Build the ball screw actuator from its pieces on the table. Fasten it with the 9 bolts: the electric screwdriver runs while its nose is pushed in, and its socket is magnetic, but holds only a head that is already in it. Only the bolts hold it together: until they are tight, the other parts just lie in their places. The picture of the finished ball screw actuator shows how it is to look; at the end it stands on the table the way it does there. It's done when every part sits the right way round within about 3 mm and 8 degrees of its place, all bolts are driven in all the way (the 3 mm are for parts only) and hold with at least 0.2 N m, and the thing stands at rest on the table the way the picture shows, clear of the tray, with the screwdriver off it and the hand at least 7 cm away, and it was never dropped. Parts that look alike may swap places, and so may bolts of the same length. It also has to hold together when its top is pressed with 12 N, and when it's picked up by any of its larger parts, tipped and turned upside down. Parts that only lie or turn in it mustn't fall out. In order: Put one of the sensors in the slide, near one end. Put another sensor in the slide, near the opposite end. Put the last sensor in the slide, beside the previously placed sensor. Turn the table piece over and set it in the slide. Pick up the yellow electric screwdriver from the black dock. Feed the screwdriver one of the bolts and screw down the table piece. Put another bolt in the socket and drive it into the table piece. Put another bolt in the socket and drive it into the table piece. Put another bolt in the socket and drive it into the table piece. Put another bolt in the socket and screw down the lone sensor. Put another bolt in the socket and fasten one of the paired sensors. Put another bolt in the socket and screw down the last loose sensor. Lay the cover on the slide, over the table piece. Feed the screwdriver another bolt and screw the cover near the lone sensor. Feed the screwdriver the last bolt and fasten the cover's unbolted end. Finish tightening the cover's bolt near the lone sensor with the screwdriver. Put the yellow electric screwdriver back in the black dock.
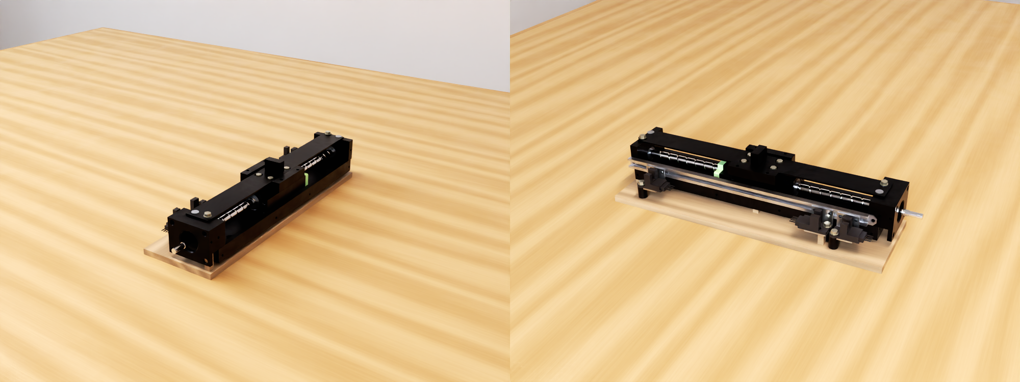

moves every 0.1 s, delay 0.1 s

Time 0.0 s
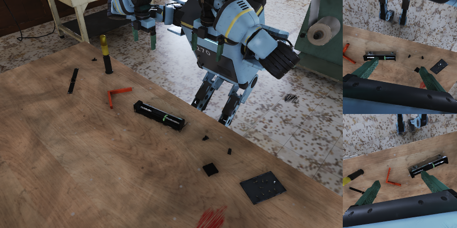C543 R467642526500600500572500431110e428622583 L532627479500600500572500431110e584603431

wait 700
L500500500500500500495
L501504498500498500500e505499499
L501511495500494500488e512497499
L502521491500488500500
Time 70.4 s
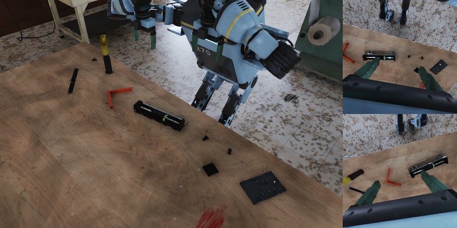C543 R466642526500600500572500431110e428622583 L533629478500600500574500433098e585603431

L502531487500483500489e517511493
L503538482500480500500
L504541479500479500488
L504542480500478500500
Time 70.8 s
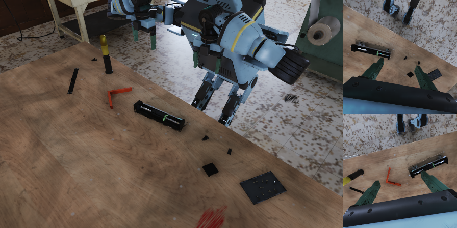C543 R467642526500600500572500431110e428622583 L534643472501600500589499455077e592607428

L503543482500478500488
L502543482500478500500
L501542481500477501489
L501542480500477501500e515518497
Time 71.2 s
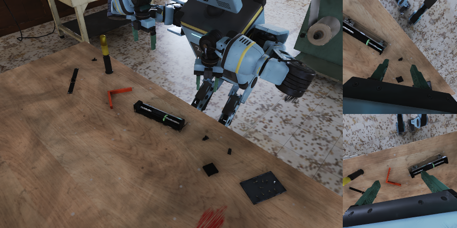C543 R467642526500600500572500431110e428622583 L535662463501600500599499488053e599617425

L502543481500478500488
L502543481499478500500
L503544481499478500488
L504543480500478500500
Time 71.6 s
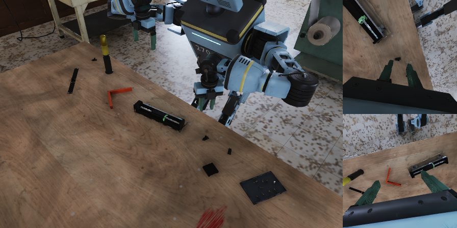C543 R467642526500600500572500431110e428622583 L536681455501600500597499522029e605626424

L504543480500478500495
L503540483500481501500e508515500
Re500501499 L502535489500486501500
L502527494499491500500
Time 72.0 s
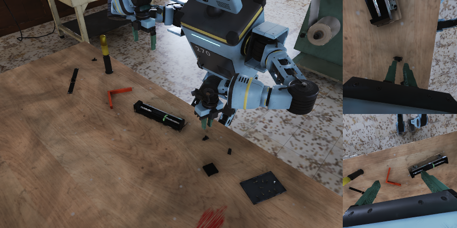C543 R467642526500600500572500431110e428623583 L538700447501600501586499551019e610635423

L500519499
L500513502
L500505501
L500501500
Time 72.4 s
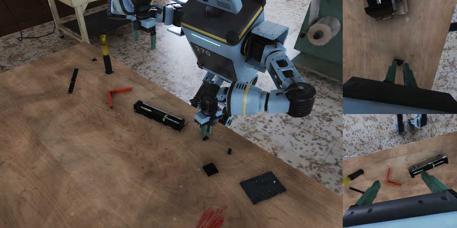C543 R467642526500600500572500431110e428622583 L538708447501600500583500555019e609638424

hold
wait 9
L500502500
L500505499
L501508499
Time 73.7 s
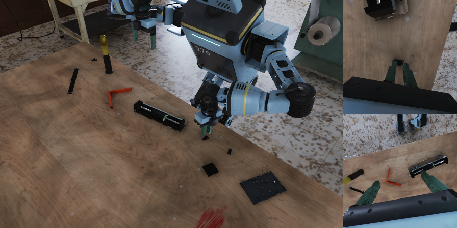C543 R467642526500600500572500431110e428622583 L538708447501600500584500555019e609638424

L501509500
L501508500
L500507499
L500506498
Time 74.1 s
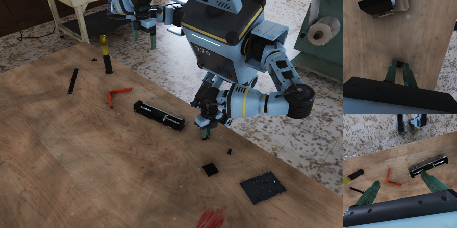C543 R467642526500600500572500431110e428622583 L538711446501600500584500555019e609640424

hold
hold
L500500500500499500481
hold
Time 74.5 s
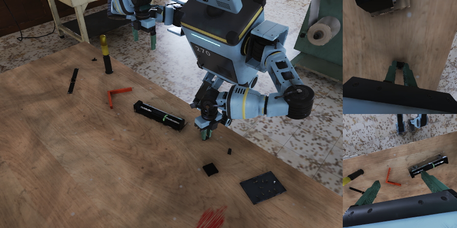C543 R467642526500600500572500431110e428622583 L538713446501600500584500555019e609641424

hold
hold
hold
hold
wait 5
